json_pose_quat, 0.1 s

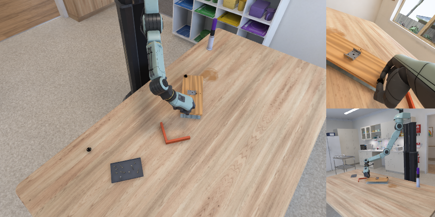R 590 -70 55, -12 10 -99, 59 81 1, 7, tips 22 37 129, 24 73 131, 8 53 82, -13 50 73. Base. Camera 1158 -508 945, -55 30 -78, 48 88 0
{"arm": {"position": [0.590, -0.070, 0.055], "rotation": [0.071, -0.307, -0.949, -0.028], "gripper": 0.007, "thumb": [0.022, 0.037, 0.129], "index": [0.024, 0.073, 0.131], "middle": [0.008, 0.053, 0.082], "ring": [-0.013, 0.050, 0.073]}, "base": [0.000, 0.000, 0.000]}

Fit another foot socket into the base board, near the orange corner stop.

{"arm": {"position": [0.591, -0.070, 0.053], "gripper": 0.004, "thumb": [0.022, 0.039, 0.128], "index": [0.024, 0.070, 0.130]}}
